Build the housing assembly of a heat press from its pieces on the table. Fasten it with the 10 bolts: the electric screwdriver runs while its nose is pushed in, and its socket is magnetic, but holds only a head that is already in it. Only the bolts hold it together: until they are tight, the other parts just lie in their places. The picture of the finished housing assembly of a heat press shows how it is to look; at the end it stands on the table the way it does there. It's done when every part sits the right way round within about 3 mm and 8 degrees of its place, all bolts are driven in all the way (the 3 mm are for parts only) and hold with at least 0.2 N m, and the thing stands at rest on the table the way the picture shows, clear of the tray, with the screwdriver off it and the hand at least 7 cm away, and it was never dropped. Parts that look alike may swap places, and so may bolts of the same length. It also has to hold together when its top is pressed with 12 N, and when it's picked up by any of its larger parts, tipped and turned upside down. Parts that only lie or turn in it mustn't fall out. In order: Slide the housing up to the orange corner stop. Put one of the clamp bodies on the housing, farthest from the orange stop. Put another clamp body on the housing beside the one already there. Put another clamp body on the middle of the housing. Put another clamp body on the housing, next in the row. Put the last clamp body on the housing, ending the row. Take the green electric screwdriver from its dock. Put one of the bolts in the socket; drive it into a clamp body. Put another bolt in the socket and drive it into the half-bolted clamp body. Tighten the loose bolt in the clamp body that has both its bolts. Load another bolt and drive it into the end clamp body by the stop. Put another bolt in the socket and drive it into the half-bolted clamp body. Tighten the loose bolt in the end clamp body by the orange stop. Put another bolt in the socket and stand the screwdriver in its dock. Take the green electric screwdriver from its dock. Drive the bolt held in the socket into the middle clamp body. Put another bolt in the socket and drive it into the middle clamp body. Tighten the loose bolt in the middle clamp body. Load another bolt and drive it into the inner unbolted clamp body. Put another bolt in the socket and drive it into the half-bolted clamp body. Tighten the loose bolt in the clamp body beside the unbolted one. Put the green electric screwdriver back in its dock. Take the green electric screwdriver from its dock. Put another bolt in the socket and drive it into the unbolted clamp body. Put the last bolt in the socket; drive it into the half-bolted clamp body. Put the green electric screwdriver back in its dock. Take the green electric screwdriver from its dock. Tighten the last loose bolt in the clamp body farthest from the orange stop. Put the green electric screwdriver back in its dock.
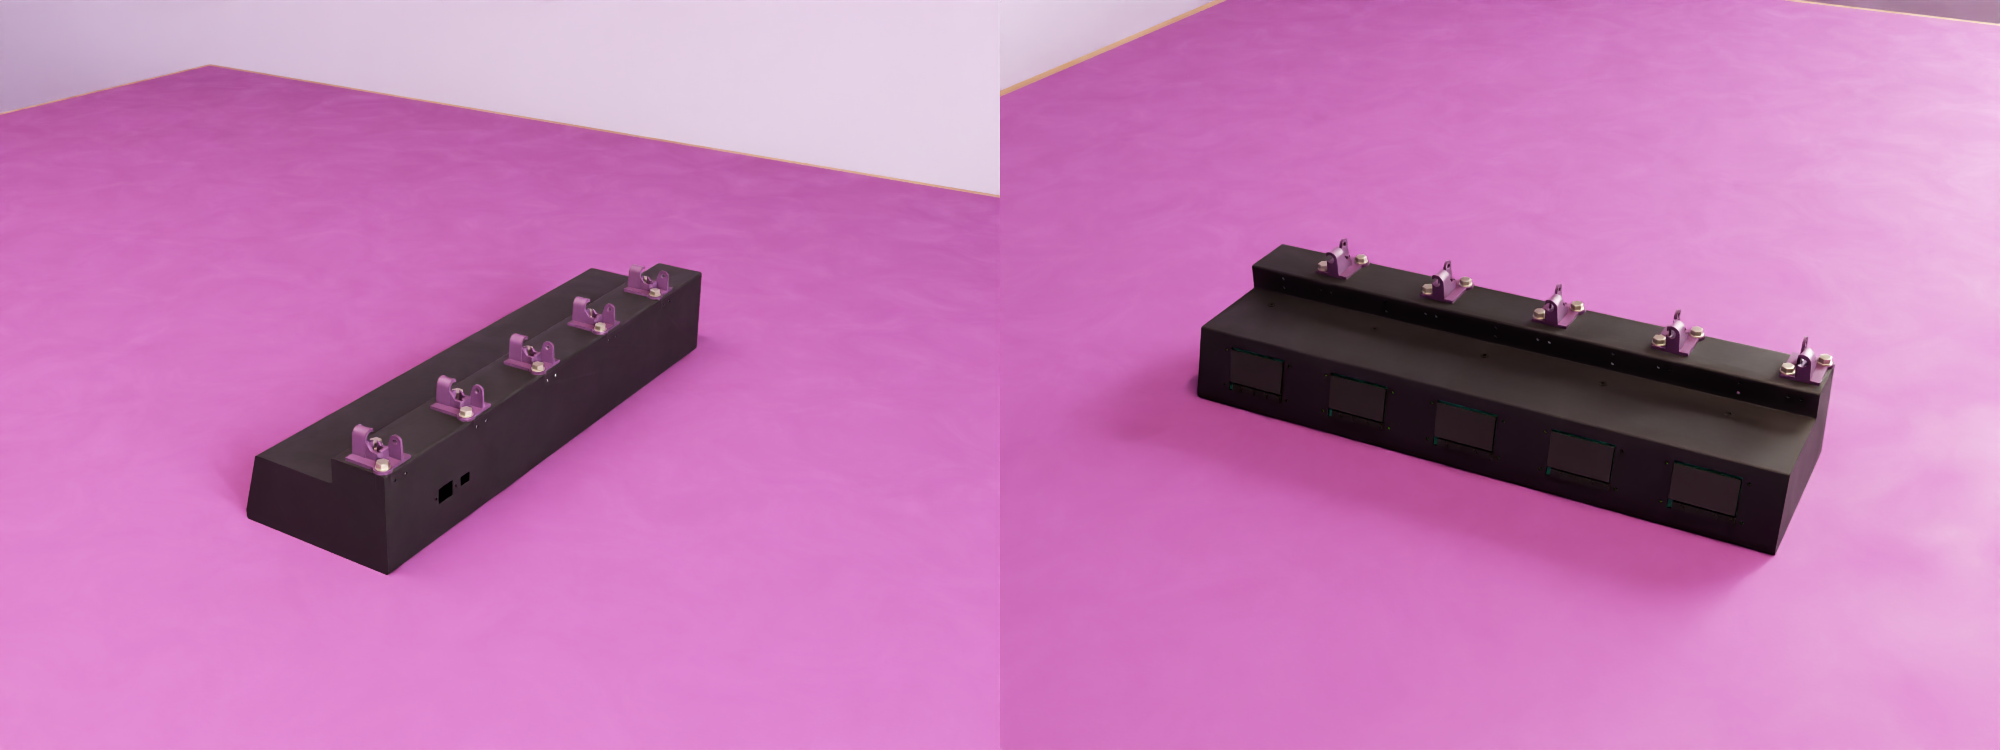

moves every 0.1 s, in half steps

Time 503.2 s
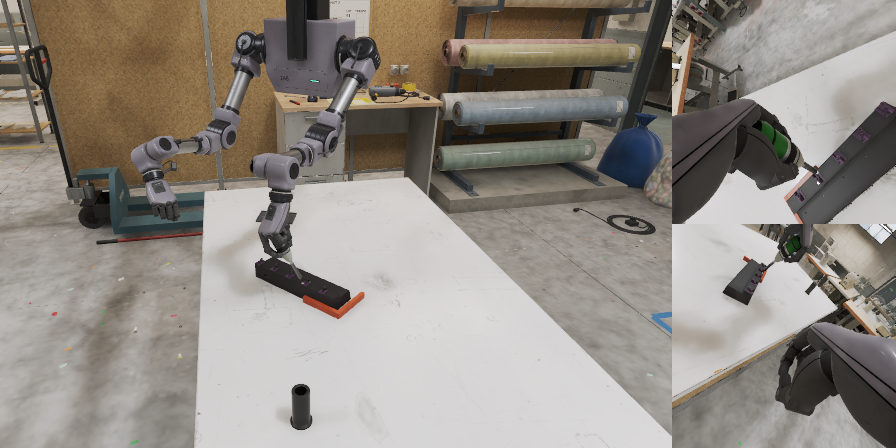C527 R371675590500600500561500421000t515541608i521549609m505544570r489541562l473538556e397627674 L467667534538592510566466566029t515475624i522431625m505432626r488457556l472460551e491615619

Li500518494m499518492
Li500519494m499518492
Lt504465486i500519494m499518492
Li500519494m499518492
Li500519494m499518492
Li500519494m499518492
Li500519494m499518492
Lt504466487i500518494m499518492
Lt503467488i500518495m499517493
Lt503468488i500517495m499517493
Lt503469489i500517495m499517493
Li500516495m499516493
Lt503470490i500516495m499516494
Lt503471490i500516495m499516494
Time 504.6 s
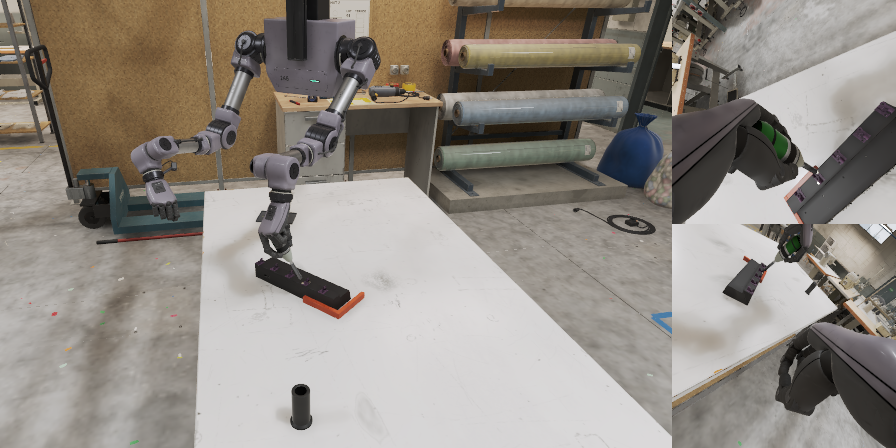C527 R371675590500600500561500421000t515541608i521549609m505544570r489541562l473538556e397627674 L467667534538592510566466566029t514475624i522431625m505432626r488457556l472460551e491615619

Li500516495m499516493
Li500516495m499516493
Lt504470490i500516495m499516493
Lt504467488i500518495m499518493
Li500518495m499518493
Li500518495m499517493
